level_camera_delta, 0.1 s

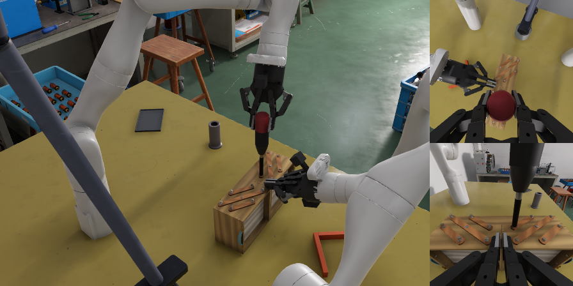R 123 801 889, -76 37 53, 57 0 82, 4. L 94 638 944, -16 87 -47, -95 0 32, 35. Camera 945, -2 60 80, 100 4 0

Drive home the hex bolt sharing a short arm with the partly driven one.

R500504500499500499501 L500502500500500500485
